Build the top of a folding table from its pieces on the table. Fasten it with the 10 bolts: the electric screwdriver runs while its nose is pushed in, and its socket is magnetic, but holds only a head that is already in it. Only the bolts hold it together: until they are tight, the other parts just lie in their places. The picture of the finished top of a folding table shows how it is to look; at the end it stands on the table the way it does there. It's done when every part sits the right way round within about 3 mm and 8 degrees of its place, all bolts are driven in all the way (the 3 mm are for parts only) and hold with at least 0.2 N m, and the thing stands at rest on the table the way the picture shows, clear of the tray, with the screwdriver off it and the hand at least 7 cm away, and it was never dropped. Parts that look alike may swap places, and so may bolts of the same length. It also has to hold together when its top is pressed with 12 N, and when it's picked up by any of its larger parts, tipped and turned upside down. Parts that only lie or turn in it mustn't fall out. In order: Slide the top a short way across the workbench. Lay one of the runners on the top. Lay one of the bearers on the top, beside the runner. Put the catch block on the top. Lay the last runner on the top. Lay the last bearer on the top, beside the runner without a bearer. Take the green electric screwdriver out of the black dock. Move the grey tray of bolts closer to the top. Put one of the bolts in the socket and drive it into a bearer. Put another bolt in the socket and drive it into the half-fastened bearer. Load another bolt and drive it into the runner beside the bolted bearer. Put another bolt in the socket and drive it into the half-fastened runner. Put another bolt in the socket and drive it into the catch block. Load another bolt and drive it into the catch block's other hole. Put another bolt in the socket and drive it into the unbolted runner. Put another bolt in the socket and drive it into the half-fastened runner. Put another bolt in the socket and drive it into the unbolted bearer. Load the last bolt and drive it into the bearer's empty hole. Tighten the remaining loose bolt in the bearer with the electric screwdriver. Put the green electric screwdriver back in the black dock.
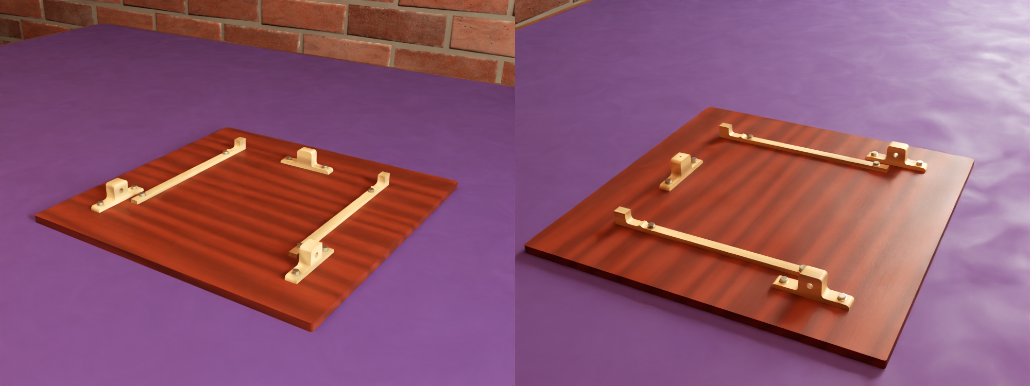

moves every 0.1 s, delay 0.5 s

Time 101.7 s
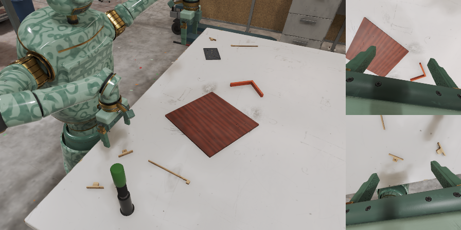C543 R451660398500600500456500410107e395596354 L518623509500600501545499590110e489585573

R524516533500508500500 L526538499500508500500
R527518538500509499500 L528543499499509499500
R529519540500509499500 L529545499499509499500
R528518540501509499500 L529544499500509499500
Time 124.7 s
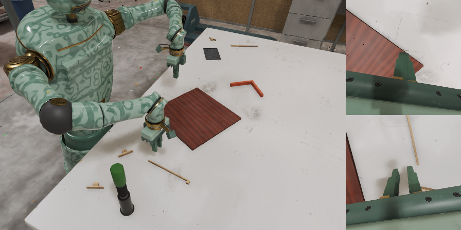C543 R485686401500600500444500417018e425611367 L504673506500600500544500590000e494609577

hold
hold
hold
hold
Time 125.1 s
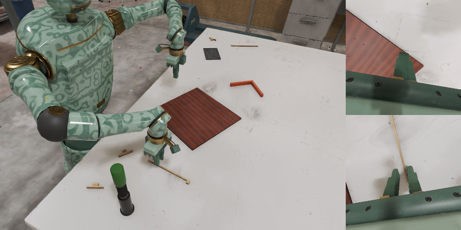C543 R487692392499600500448500414018e423615365 L504673506500600500545500590000e494609577

hold
hold
hold
hold
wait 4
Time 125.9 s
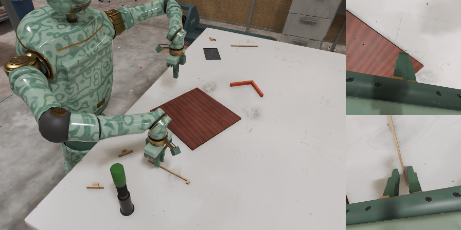C543 R487694391499600499449499414018e424616365 L504673506500600500545500590000e494609577

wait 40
R499500501
R499502501
R500504500
R500507500
R500510501501500499500
R499511501
R500510500500500500500
R500507500
hold
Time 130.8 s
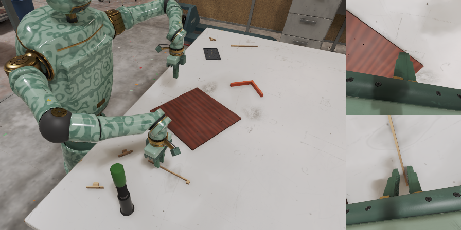C543 R487695391499600499449499414018e424617366 L504673506500600500545500590000e494609577

R499501500
hold
hold
R499501500500500500482
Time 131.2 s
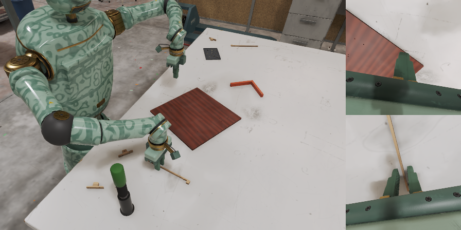C543 R487700392500600500449500414018e424620366 L504673506500600500545500590000e494609577

hold
hold
hold
hold
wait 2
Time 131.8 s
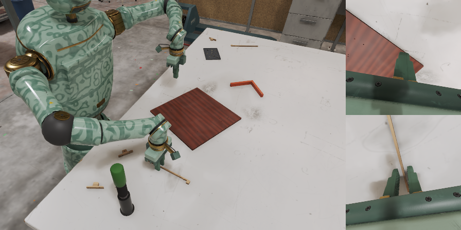C543 R487700392500600500449500414016e424620366 L504673506500600500545500590000e494609577

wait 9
L500499499500500500524
R500500500 L499499498499499500500
R500496500 L498498495497498500500
R500490500 L497497492496497500500
R499483501500499500500 L495496489494496501500
R499479502501496500500 L494495486492495501500
R501478503501492501500 L494494484491494501500
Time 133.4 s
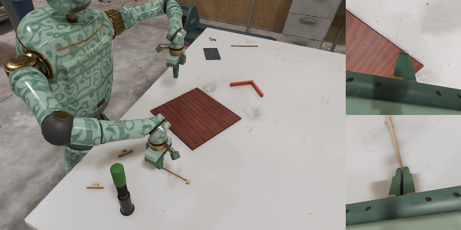C543 R487700392500600500448500414003e424620366 L504673506500600500545500590007e495609577

R502481506502487501500 L494494484491494502500
R502484508503481501500 L493494484490494503500
R502488511504475501500 L493494483490494502500
R503492512505472501500 L494493483491494502500
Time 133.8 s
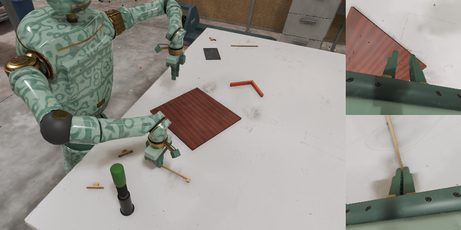C543 R487696392500600500449500414003e424618365 L503672503499600495541505591024e494609577

R504494513505471501500 L493493483491494503500
R504494513506471500500 L493493484490494503500
R503494513506471499500 L494493484490495503500
R503494513506471499500 L494493484491495503500
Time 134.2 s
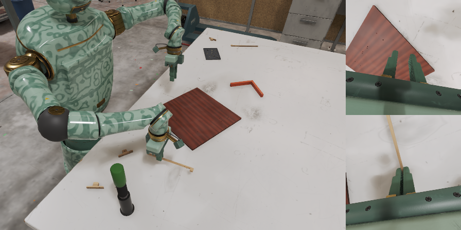C543 R488688394499600503466503406003e423615365 L500669496498598481532519593024e494610578

R504494513506471499500 L494493484491494503500
R504494513506470498500 L493493483491494504500
R503494513507470497500 L493492483490495504500
R503494513507471497500 L493492483490495504500
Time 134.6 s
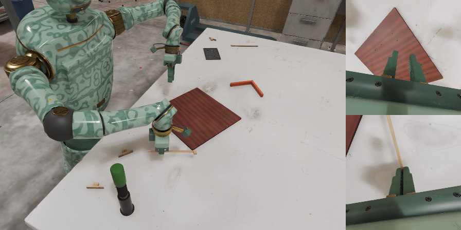C543 R489685399495599510508510401003e426617367 L497667489497595468523532592024e494611578

R503494513508472496500 L494493484491495504500
R503494513508472496500 L494493484491495505500
R503494513508472496500 L494493484491495505500
R504494514508471495500 L493492484491495505500e501500499
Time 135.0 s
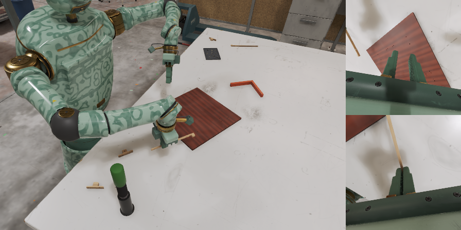C543 R491682405491598516550518415003e429620370 L495664482495589456513545589024e494612578

R504494513508471494500 L493492484490495504500
R503493513508472494500 L493492484490495504500
R503493513509473494500 L493492485491496505500
R503493513509472493500 L493492485491496506500
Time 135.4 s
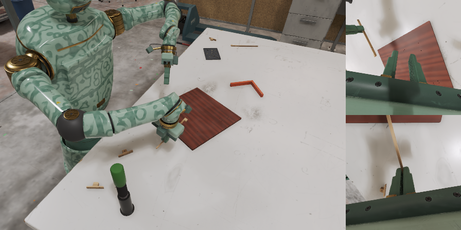C543 R493680410488597522581523446003e431624373 L492661474493582444504557582024e495613578

R503494512509472493500 L493492485491496506500
R503494513510473493500 L493492485491496506500
R504493513510474492500 L494492484491496506500
R504493513510473491500 L494493484491496505500
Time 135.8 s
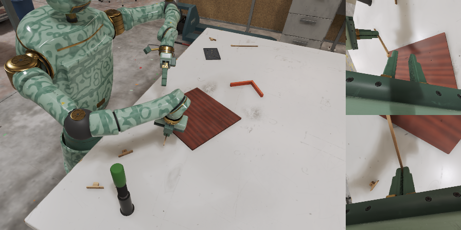C543 R494677416484595528597520487003e434626377 L490658467493573432493567574024e495614577

R503494513510473491500 L494494485492497505500
R503494513511474491500 L494496486493498504500
R503493513511474490500 L496498487495498503500
R503493513511474489500 L496500487497498502500
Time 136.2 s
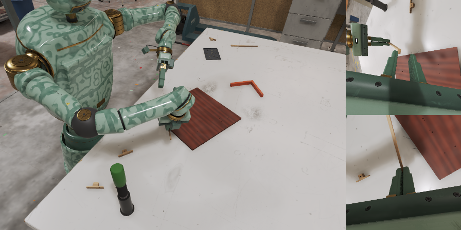C543 R496675421481592534595509530003e437629381 L487655461491563423483575564024e496617575

R504493513511474489500 L497502488498499501500
R504494513512475490500 L498505489
R503494513512476489500 L499506490
R502494511510479490500 L498506490
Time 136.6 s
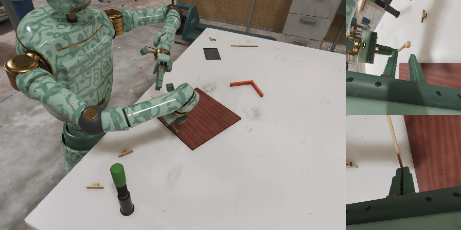C543 R498672426478589540576490565003e440632386 L485652454490553416474580554024e498620572

R502495509509482491500 L498505489e505502488
R502496507507487493500 L498505490
R501498504504492496500 L499505493
R500498502502495498500 L499503495
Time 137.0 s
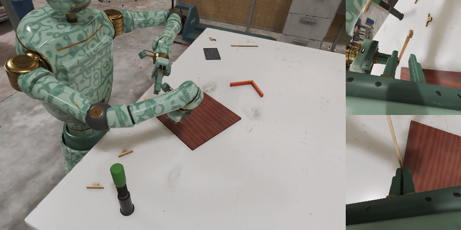C543 R499669432474585546543467584003e443633392 L484654448491550414472581551024e500623567

R499498501 L499501497
L499500498
L499500499
hold
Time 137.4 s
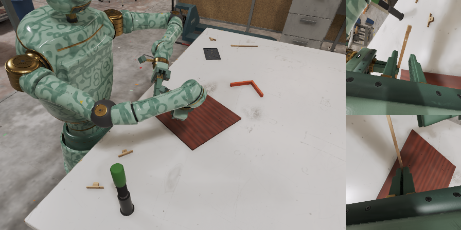C543 R501668436472582550514452587003e445634397 L483656444491550414472581551024e502624562

hold
hold
hold
hold
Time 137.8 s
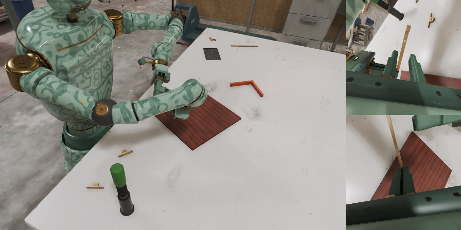C543 R501667436472582550509450586003e446634397 L483657442491550414472581551024e502625560

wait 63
L499501497
L499503493
L498505489
L497506487500500501500
L498506487
L498506489
L499504493
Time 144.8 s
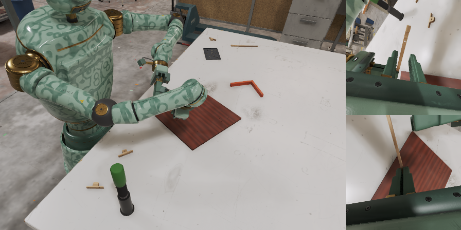C543 R501667436472582550510450586003e445634397 L483658441491550414472581551024e503626560

L499501497
L499500499
hold
hold
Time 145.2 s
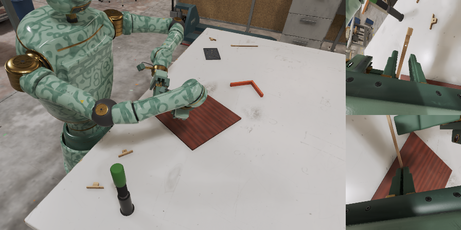C543 R501667436472582550510450586003e446634397 L482661436490550414471581551024e504629554

L499499500500500500476
hold
hold
R500500501500500499500
hold
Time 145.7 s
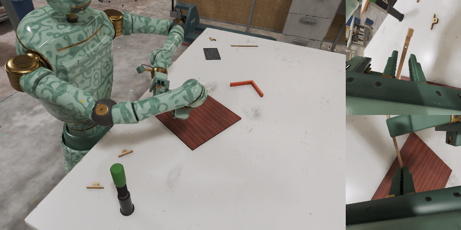C543 R501667436472582550510450586003e445634397 L482662434490550414471581551024e504630552

hold
R500499500
hold
hold
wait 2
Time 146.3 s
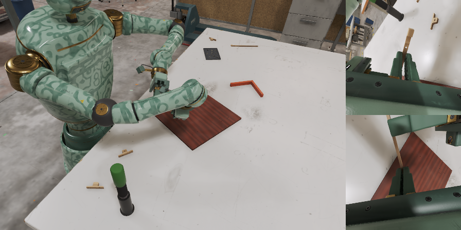C543 R501667436471582550509450586003e446634398 L482661434491551414471581551007e504630552

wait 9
R500500500500500500515
hold
hold
R499499501
R499498500
R500496498
R502493495
R503488493500501500500
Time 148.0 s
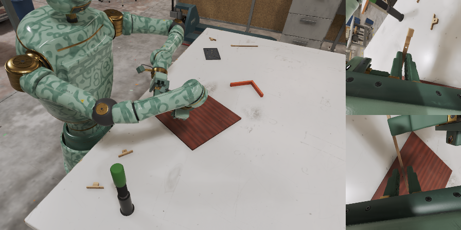C543 R501667436471581550509450586018e446634398 L482661434490550414471581551007e504630552

R502486491498503501500 L500499501
R500487488496507503500 L500498502
R496490487494512506500 L502499504501500500500
R491494487492516508500 L506501505504499501500
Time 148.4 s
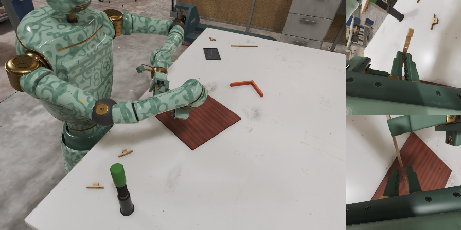C543 R501667436471582550509450586018e446633398 L482661434490550414471581551007e504630552

R487499486490520509500 L513504506509498502500
R484501486489523510500 L521508506514497502500
R483503486489525511500 L530513505518495503500
R482504487489526511500 L537518503523493504500
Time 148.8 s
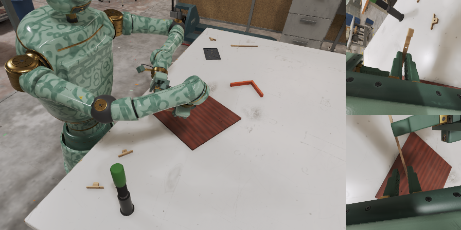C543 R502662432472582549515453587018e446629396 L482661435490550414471581551007e504630552

R482503487489526511500 L540521502526492504500
R482503487489526510500 L541521502527492503500
R482503487489527510500 L542520504527491502500
R482503487489527510500 L542520504527490501500
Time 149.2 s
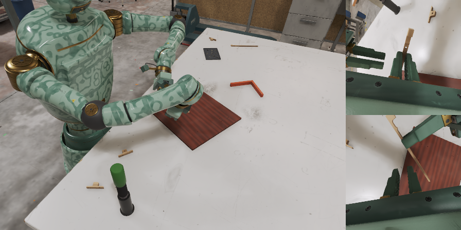C543 R497661426475586545545469584018e441628386 L487663437491560420468574559007e505624552

R482503486490527509500 L541520503527490500500
R482503486490527508500 L539520503525490499500
R482503487490527508500 L534521502522491498500
R483503487490527507500 L527523502517493498500
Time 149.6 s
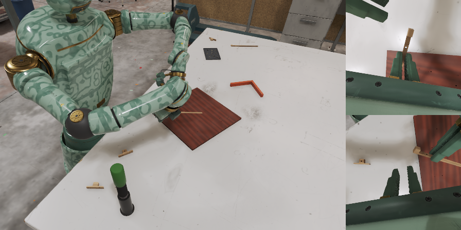C543 R489663421479589540577491563018e434626376 L504672438494584446457547577007e507615540

R483502486491528507500 L519523502512495498500
R482503486491528506500 L511520501507497498500
R482503487491528506500 L505516501503498499500
R482503488492528506500 L501511501
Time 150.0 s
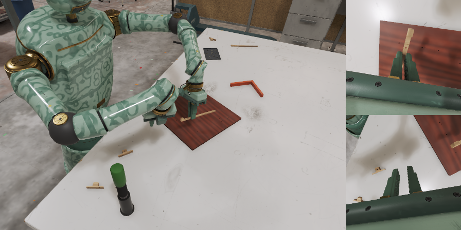C543 R482664415482593533596509527018e426622368 L522680440497598481445515582007e505612519

R482503488492528505500 L500506500500500499500
R482503486492529504500
R482503486492529504500
R483503487493529504500 L500500501
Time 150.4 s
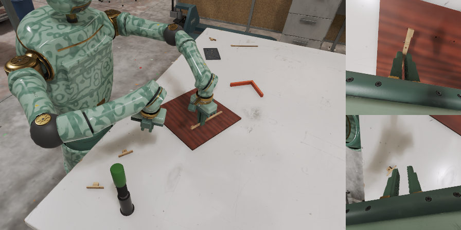C543 R475666409485595527597520484018e418618361 L531689440499600500439500579007e501617504

R483503487493529503500 L500500501
R482503487493529502500
R482503487493530502500
R482503487493530502500
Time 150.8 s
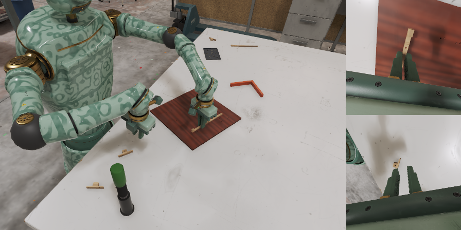C543 R467668403489597521579521443018e410613357 L531693440500600501438500579007e500619503

R483503487494530501500
R482502487494529501500
R482502487495529500500
R483503487495529499500
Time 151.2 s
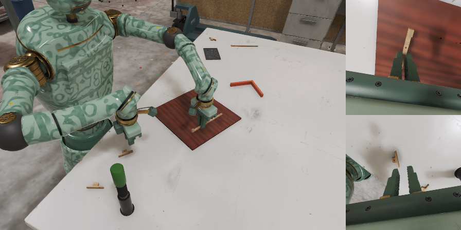C543 R460669397493599514547516413018e401610353 L531693440500600500438500579007e500619503

R484503488495527499500
R486502490496522500500
R490501493497516500500
R494500495498511499500
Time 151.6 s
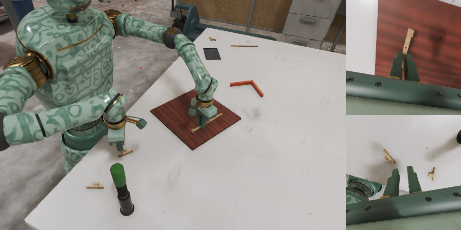C543 R452671392496600508504508400018e392608351 L531693440500600500438500579007e500619503

R496500497499506500500
hold
R499500501500500500500
hold
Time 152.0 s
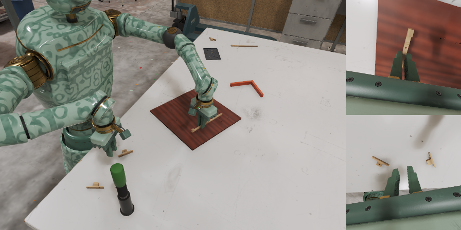C543 R446672386499600502466501406018e384607350 L531693440500600500438500579007e500619503

hold
R500499500
hold
hold
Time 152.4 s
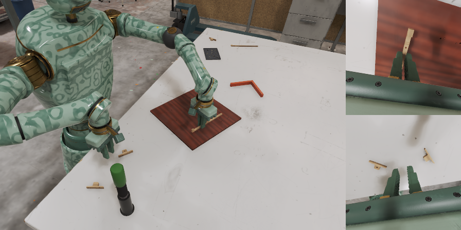C543 R444672385500600500456500410018e382607349 L531693440500600500438500579007e500619503

hold
hold
hold
hold
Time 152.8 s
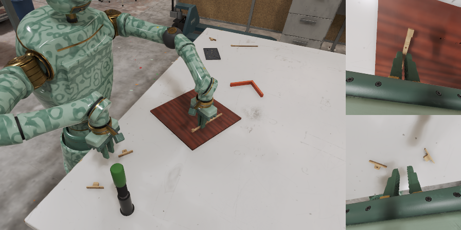C543 R444672385500600500456500410018e382607349 L531693440500600500438500579007e500619503

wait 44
L500502501
L500504501
L500507500
L500508500
L500508500
L500507501
L500505501
L500503500
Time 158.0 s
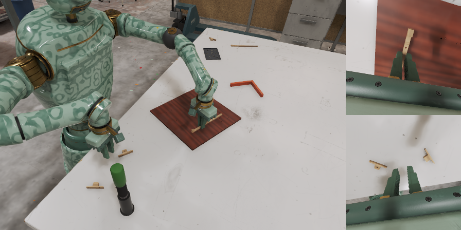C543 R444672385500600500456500410018e382607349 L531694440500600500438500579007e500620503

L500502500
L500502500
hold
hold
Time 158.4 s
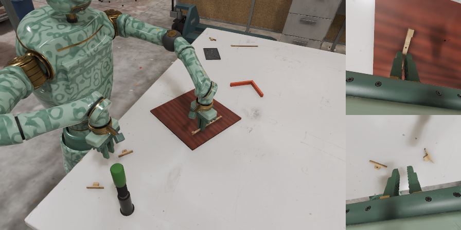C543 R444672385500600500456500410018e382607349 L531698440500600501438500579007e500623502

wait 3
L500502501500500500514
L500502501500500500511
L500501500
L500499500
L499497500
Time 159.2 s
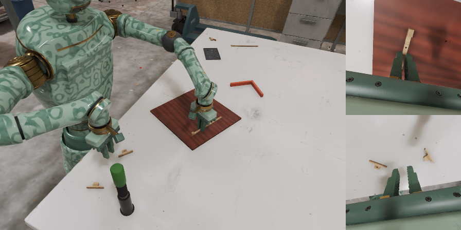C543 R444672385500600500456500410018e382607349 L531698440500600500438500579007e499623502

L499492500
L500486500
L500480500e502485501
Re501496500 L500474500
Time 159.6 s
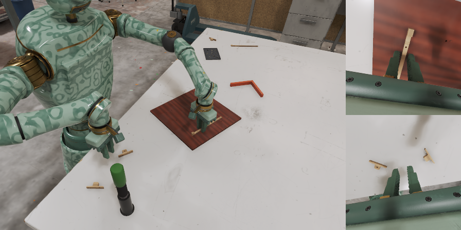C543 R444672385500600500456500410018e382607349 L532698440500600500438500579018e499623502

L500472500e502482503
Re500499500 L499474500
L499477501
L498488501
